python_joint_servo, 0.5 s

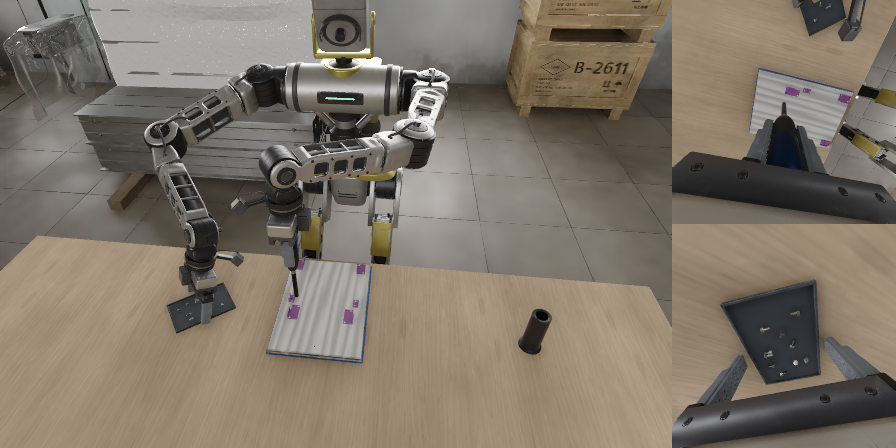R joints 73 45 -96 84 -116 72 -83, 513 -297 780, 16 -20 -97, 77 64 0, 108. L joints 91 -4 -80 51 -95 98 -33, 526 -38 988, 0 0 -100, -100 -4 0, 31. Torso joints 393. Base. Camera 1140 176 1590, -76 -15 -63, -17 99 -3
right.servo_j([1.273, 0.788, -1.678, 1.472, -2.031, 1.258, -1.449])
right.gripper.move(0.108)
left.servo_j([1.592, -0.063, -1.400, 0.898, -1.659, 1.717, -0.576])
left.gripper.move(0.031)
torso.move(0.393)
base.move(0.000, 0.000, 0.000)

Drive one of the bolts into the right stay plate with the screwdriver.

right.servo_j([1.316, 0.889, -1.561, 1.553, -1.901, 1.387, -1.052])
right.gripper.move(0.046)
left.servo_j([1.593, -0.063, -1.399, 0.899, -1.659, 1.718, -0.575])
left.gripper.move(0.000)
